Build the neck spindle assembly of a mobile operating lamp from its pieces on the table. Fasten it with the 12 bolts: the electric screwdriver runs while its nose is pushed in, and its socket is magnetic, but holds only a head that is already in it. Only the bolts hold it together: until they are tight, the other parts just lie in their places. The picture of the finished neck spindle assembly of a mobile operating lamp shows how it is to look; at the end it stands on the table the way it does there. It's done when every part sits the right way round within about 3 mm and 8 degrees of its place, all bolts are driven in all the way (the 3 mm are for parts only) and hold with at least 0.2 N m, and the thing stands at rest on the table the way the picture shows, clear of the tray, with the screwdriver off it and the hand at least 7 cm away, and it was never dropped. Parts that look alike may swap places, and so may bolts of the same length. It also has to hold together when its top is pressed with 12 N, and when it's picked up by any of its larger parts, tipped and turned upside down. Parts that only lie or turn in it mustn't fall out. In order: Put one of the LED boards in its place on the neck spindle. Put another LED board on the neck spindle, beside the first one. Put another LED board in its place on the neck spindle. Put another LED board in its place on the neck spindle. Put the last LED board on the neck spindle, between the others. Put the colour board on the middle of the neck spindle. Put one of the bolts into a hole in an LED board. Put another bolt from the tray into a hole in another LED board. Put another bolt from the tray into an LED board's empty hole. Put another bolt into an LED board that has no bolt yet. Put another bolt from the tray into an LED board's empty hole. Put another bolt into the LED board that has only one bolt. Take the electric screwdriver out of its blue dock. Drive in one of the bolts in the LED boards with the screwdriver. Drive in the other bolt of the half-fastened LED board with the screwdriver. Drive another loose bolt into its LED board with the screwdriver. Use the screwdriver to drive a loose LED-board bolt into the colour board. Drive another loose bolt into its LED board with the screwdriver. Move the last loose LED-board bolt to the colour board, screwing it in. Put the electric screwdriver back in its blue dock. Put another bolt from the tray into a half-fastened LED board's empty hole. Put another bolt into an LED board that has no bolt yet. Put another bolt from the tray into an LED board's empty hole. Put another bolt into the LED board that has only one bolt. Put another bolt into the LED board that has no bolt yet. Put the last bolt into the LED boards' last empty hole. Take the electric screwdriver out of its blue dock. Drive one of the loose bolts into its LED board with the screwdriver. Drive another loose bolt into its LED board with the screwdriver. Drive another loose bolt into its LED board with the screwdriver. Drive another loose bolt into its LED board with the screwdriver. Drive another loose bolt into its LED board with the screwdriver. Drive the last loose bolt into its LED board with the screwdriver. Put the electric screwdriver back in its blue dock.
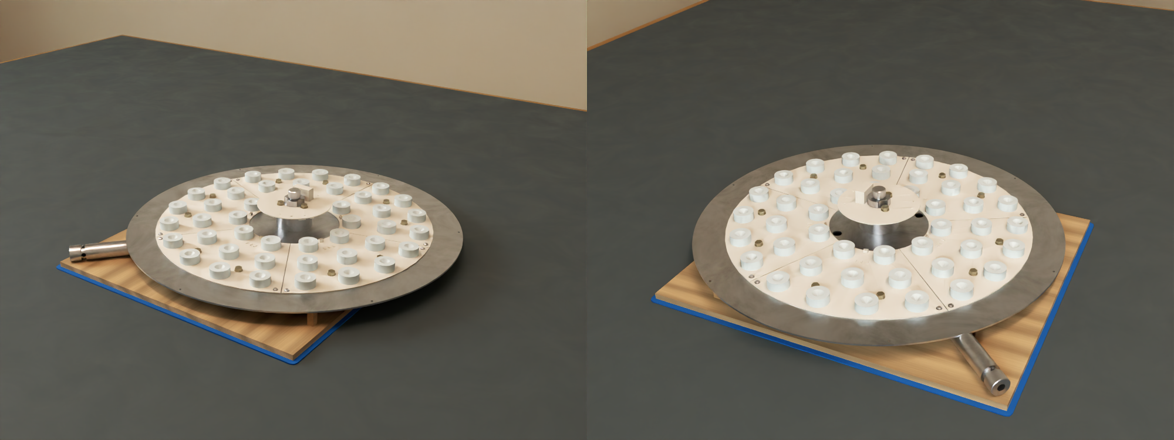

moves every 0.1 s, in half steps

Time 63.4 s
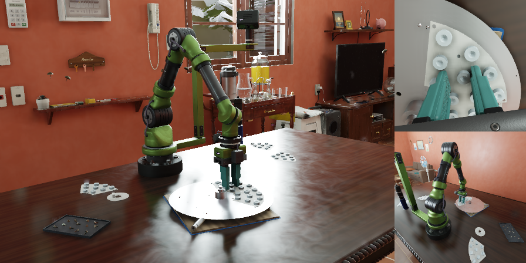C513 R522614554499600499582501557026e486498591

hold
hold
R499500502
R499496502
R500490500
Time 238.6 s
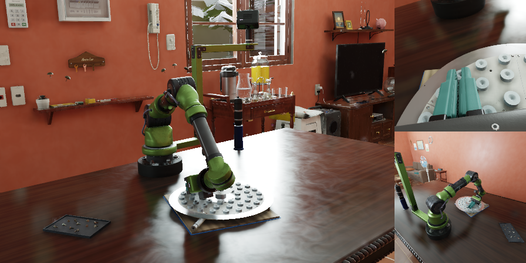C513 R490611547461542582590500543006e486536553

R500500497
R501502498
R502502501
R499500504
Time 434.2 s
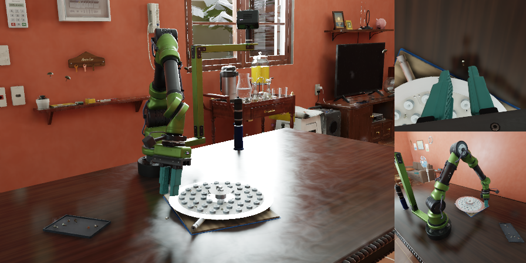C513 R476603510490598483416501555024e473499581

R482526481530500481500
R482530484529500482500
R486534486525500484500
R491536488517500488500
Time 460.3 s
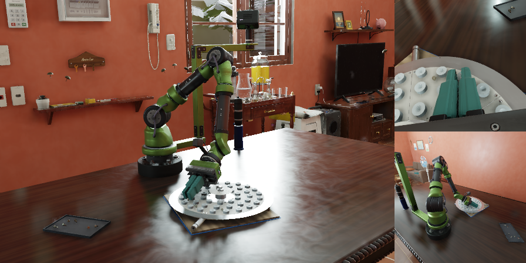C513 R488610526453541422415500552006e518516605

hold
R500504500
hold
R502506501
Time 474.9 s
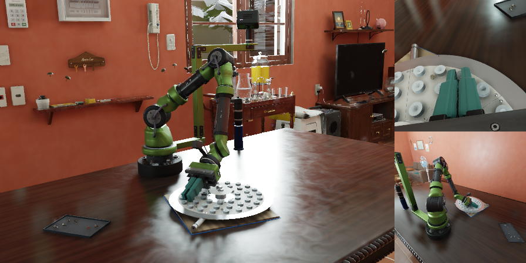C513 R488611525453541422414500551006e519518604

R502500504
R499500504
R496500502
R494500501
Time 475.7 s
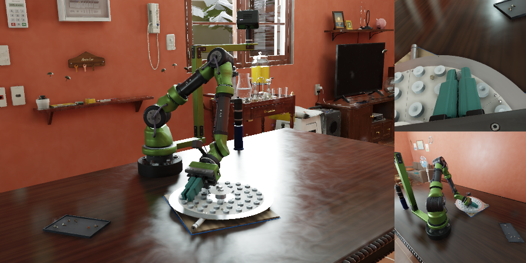C513 R488611525453541422414500552006e519517604

hold
hold
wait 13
R500498500
hold
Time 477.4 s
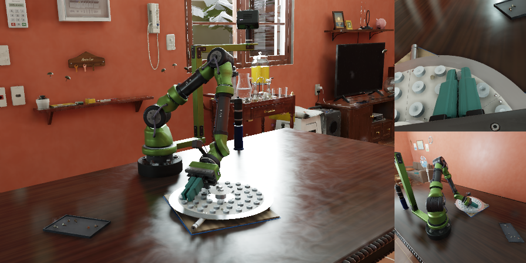C513 R488611525453541422414500551006e519517604

R501500498
hold
R497500500
R496500499
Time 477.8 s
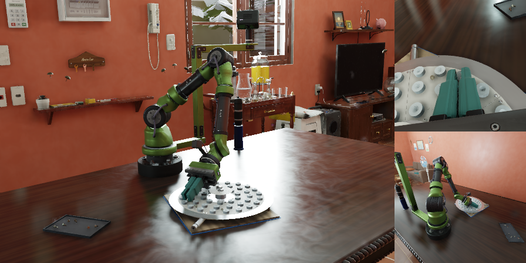C513 R487611525453541422414500551006e519517604

R500502497
R504502498
R506502502
R503500505
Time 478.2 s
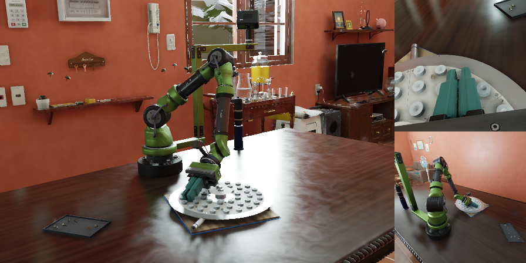C513 R488611525453541422414500552006e519518604

R499500504
R497500500
R498500499
R500500497
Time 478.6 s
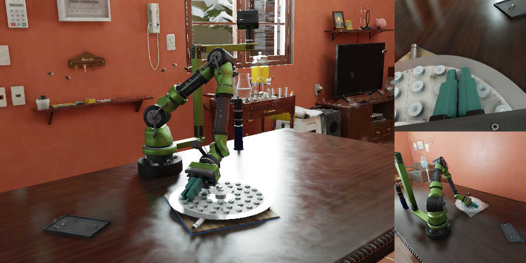C513 R488611525453541422414500551006e519517604

R503500500
R503500502
R500502503
R497502500
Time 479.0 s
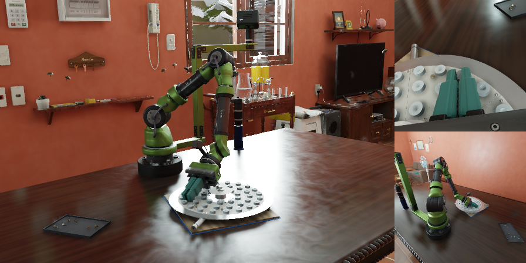C513 R488611525453541422414500552006e519518604

hold
hold
R500502500
hold
hold
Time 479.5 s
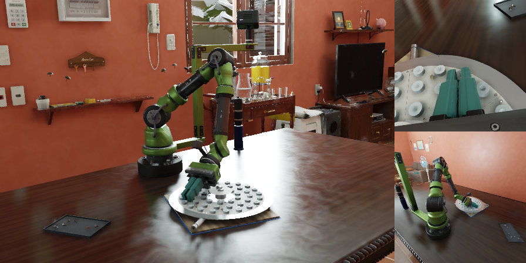C513 R488611525453541422414500552006e519518604

hold
hold
hold
hold
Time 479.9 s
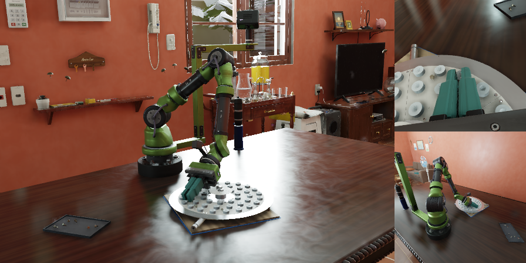C513 R488611525453541422414500552006e519518604

hold
hold
hold
hold
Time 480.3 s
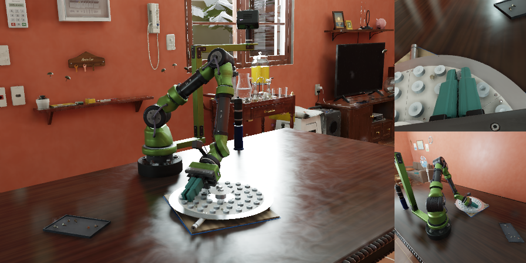C513 R488611525453541422414500552006e519518604

hold
hold
hold
hold
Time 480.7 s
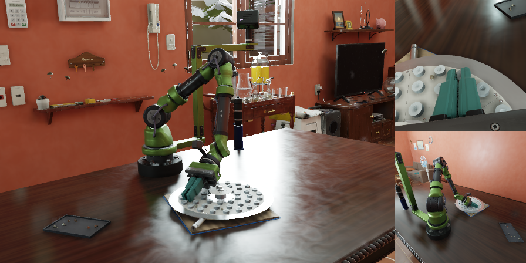C513 R488611525453541422414500552006e519518604

hold
R498502499500500500515
R498502499500500500506
hold
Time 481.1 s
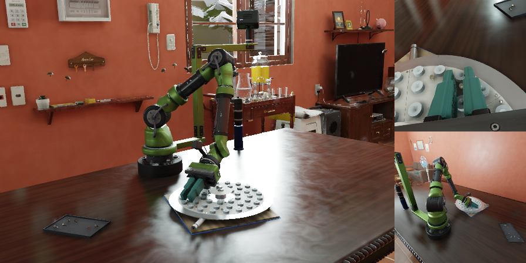C513 R488611525453541422414500551018e520518604

hold
R498498503
R502496501
R503494502
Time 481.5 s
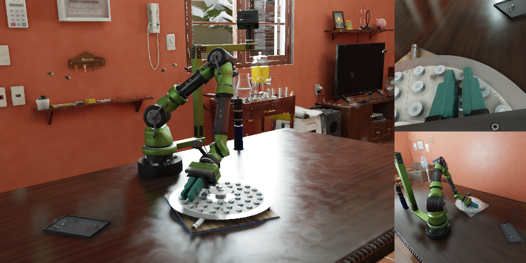C513 R488611525453541422414500552012e519517604

R503492502
R502490504500500500512
R503490505
R503490505
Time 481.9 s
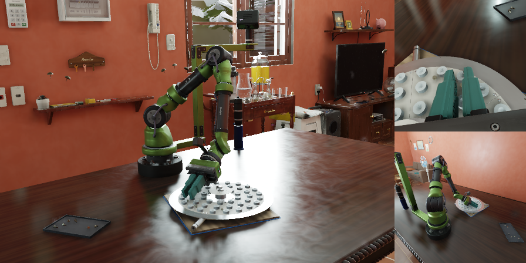C513 R488609526453541422414500551015e518516605

R502490504
R500490503
R499490502
R500492500
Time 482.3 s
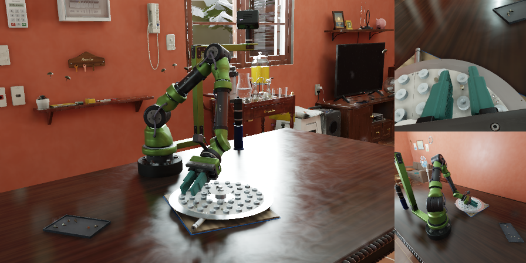C513 R488606527453541422414500552024e516513606

R500496500
hold
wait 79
R503492505501502498500
R509478512502504494540
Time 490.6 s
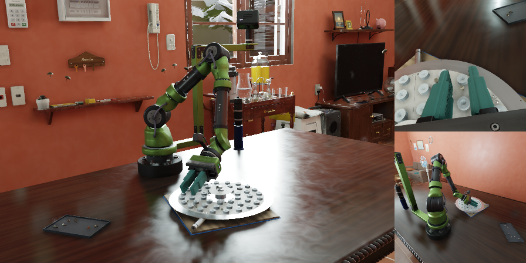C513 R489606527453541422415500552024e515512607

R522466527504508488500
R536460548506514482500
R545460563509520479500
R550460570511524476500
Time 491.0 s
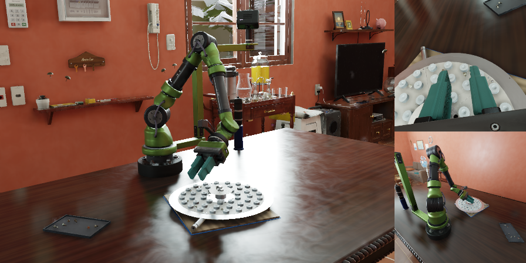C513 R496597537451551429421508560035e503501612

R550462575511526476500
R549464580511528476500
R550466582512530479500
R553468585510532480500
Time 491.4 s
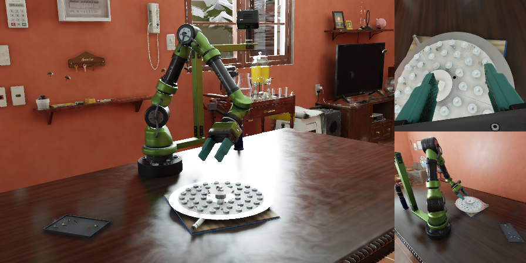C513 R507589554449565444437515576064e492495616

R553472588510532480500
R548474588511534483500
R545476591511536486500e496498502
R547482593510536487500
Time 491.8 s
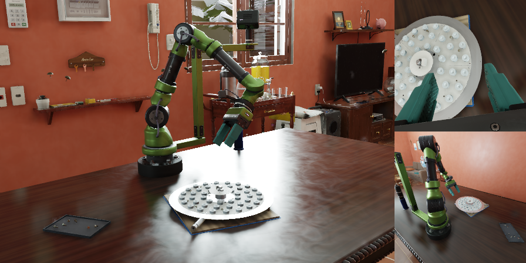C513 R518583574447576463459516590064e490494618

R545484594510536487500
R543480597510536490500e507504501
R537476598509538492500
R535478598509538495500
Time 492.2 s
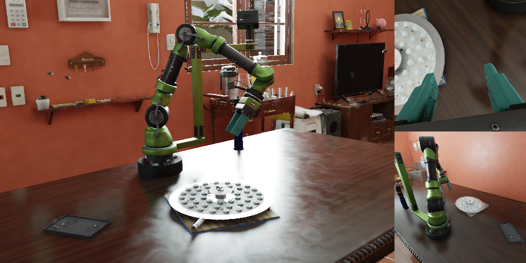C513 R527578595446582483486511598064e491494618

R536480600511538496500
R537482598510538497500e517508498
R537482598510538500500
R536478600512538501500
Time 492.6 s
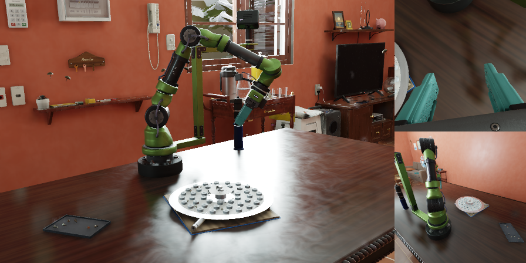C513 R535574617446584505515504599064e495496619

R532480602510536503500e520510503
R529482599511536506500
R527486598511538509500
R528488601511536509500e523512503
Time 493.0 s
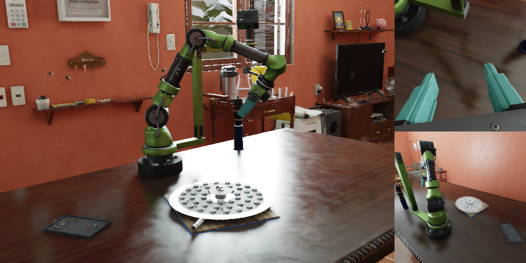C513 R541570636447581524538498593064e499498621

R526490602510536510500
R524490605510536513500e522514502
R518492606512534514500
R515494604510534516500e520514503
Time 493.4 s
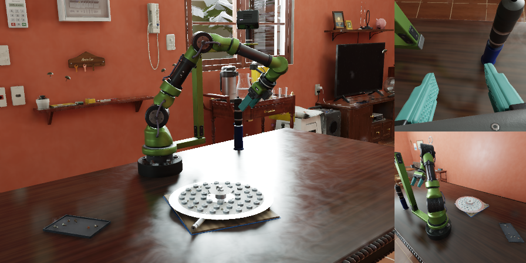C513 R547567662449572546563496577064e504501622

R514500592510530516500
R515506578509526515500e522516502
R511514557507520511500
R506522535505512507500
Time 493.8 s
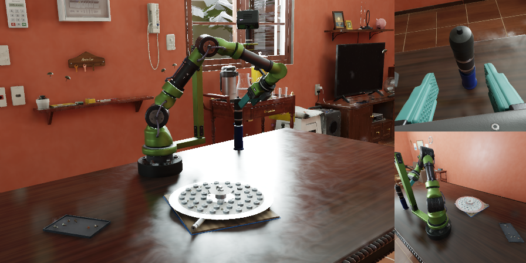C513 R550568679451563560577499564064e508504623

R502518517502506504500
hold
R502502501
hold
hold
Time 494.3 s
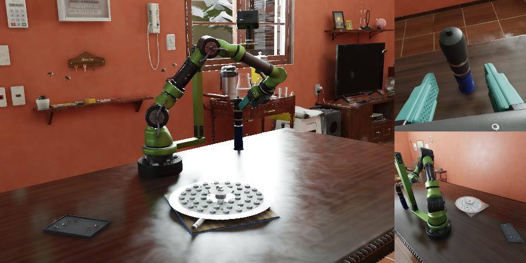C513 R550570682452562562579500562064e509505624

hold
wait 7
R495506503
R491512508503500500500
R486516514e502500494
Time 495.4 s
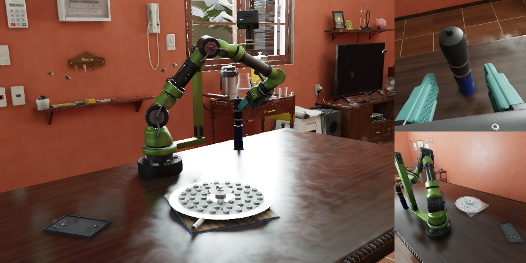C513 R549572683452561562579499562064e509505624

R482522519
R480526522e502502497
R479528524
R480526522
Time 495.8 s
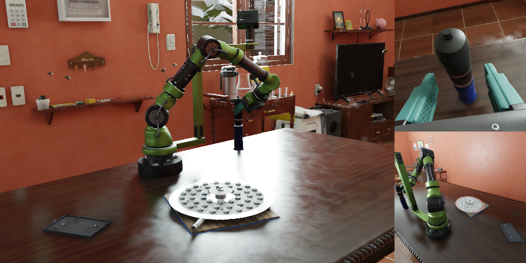C513 R544578688452561563579499562064e510506623

R482522519
R486516514e504504495
R490512510
R496508505
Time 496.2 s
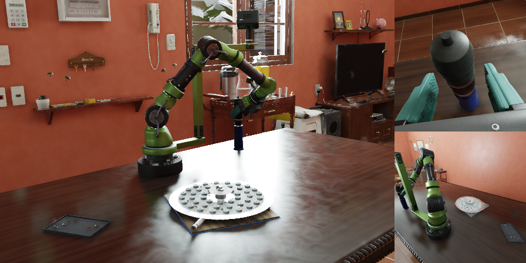C513 R541581691452561563579499562064e510506623

R498504503
R499502502
hold
R500500500500500500460
R500500500500500500460
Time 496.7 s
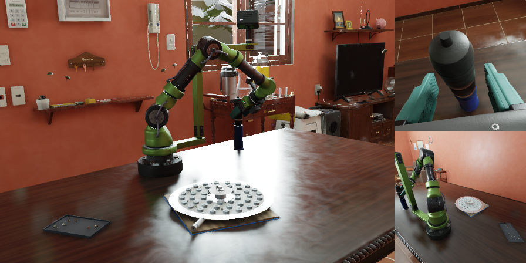C513 R541581691452561563579499562064e510506623

R500500500500500500460
hold
R500500500500500500460
R500500500500500500463
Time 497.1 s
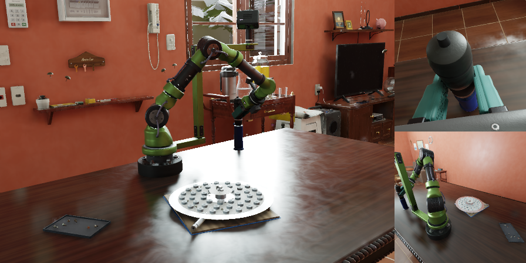C513 R541581691452561563579499562037e510506623

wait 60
R501488498
R501470498
R500442497
R500420497503500502500
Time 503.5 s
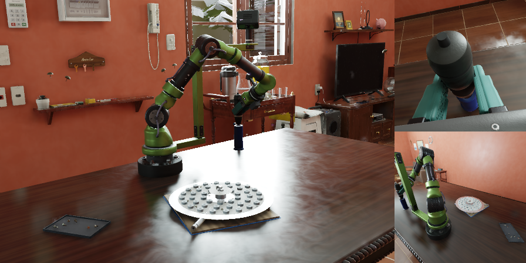C513 R541575691452562562579499562037e508504623

R502406494506500505500
R506402487508500506500
R510406475505502507500
R510414462502506507500
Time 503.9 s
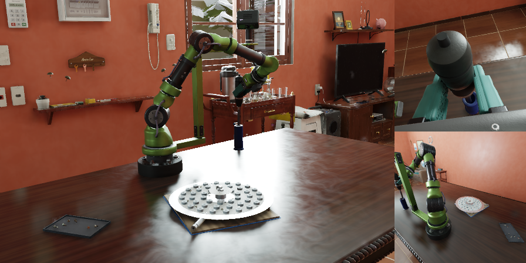C513 R542555688450557565579500561036e502500620

R507438439496512502500
R504470417488518499500
R501490404486522499500
R497498401487522497500
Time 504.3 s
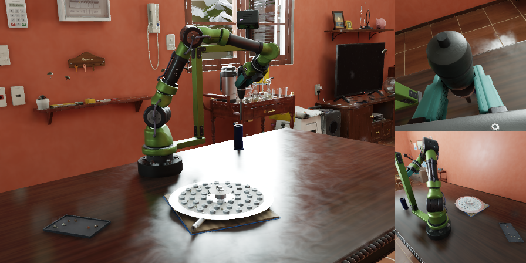C513 R543546671459562567587503550037e493495616

R494502401485522496500
R494504401487524497500
R494508398488524499500
R490512396490524497500
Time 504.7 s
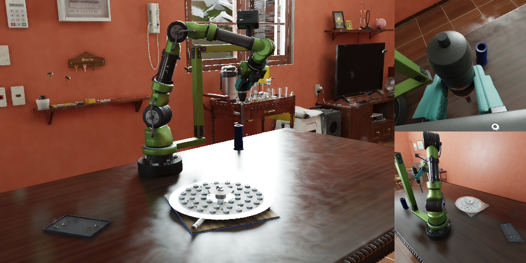C513 R542547649473569567594505533037e482491614

R490512396490524497500
R491512399490524497500
R488510399491524498500
R482506397494524498500
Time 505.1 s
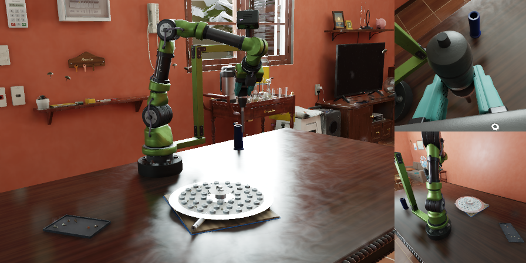C513 R540549627487574566599504515037e475490613

R476504397495524496500
R474508401495526496500
R474508403495526496500
R476506405497524498500
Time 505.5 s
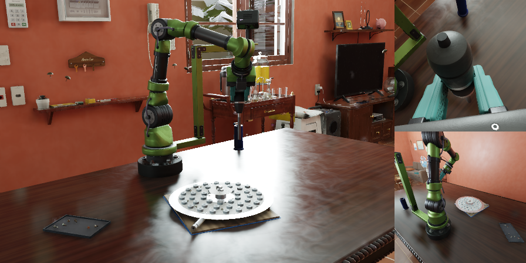C513 R534551605502577564600502495037e471489611

R474506403498524499500
R473510402500524497500
R469512404501526496500
R465512406501526496500
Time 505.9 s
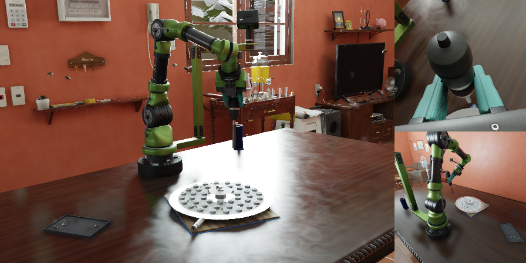C513 R529553586514577563598500479037e472490606

R463512408501524496500
R463512408502524497500
R462514409504526495500
R462516412504526495500
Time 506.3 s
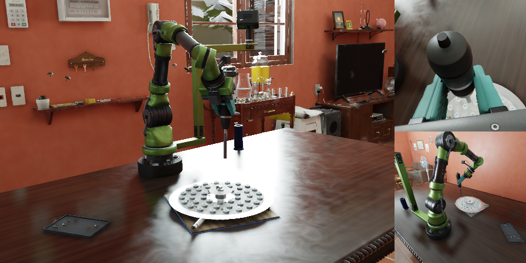C513 R519556563530575559591497458037e473492598

R460518412507524495500
R456518410507524495500
R458520408507524495500
R459522409508524493500
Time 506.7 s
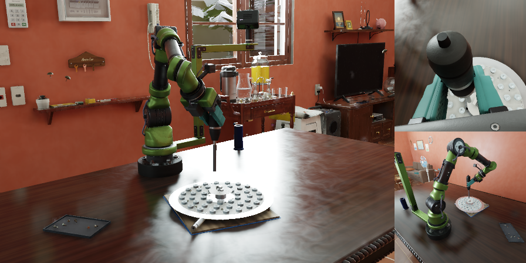C513 R510560543543570556582496442037e473498584

R457524413511524493500
R456524417511524493500
R460526428509520495500
R467530441508516496500
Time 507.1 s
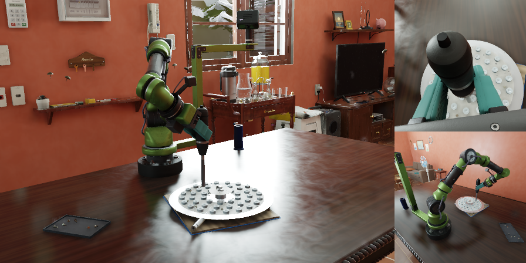C513 R500566525556564553570498429037e470507569

R478532460505510497500
R487530477502506497500
R495518491501504498500
hold
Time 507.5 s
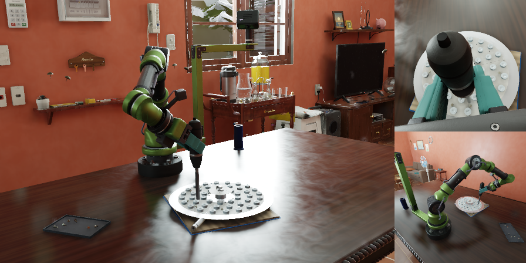C513 R497572519560561551566498425037e468513563

hold
hold
R500498500
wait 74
R498500499
R497504495
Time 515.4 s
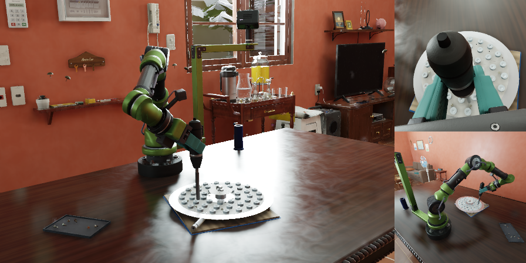C513 R497573519560561551566498425037e468513563

R492506491
R492508491
R495508493
R497506498
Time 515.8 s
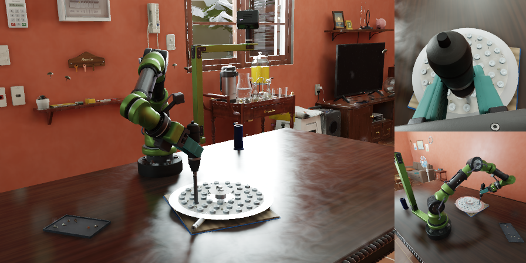C513 R495575518560561551566498425037e467515561

hold
R499502502
R500502500
hold
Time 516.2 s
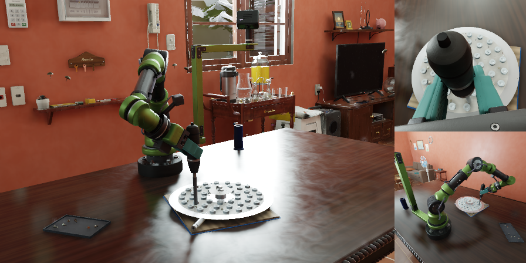C513 R495575518560561551566498425037e467515561

R500502500
R500508500
R500514500
R500512500
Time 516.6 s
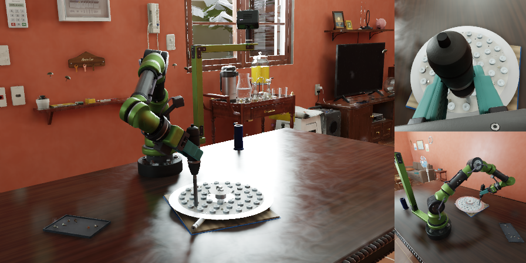C513 R495577517560561551566498425037e467515561

hold
R500506500
R502506501
hold
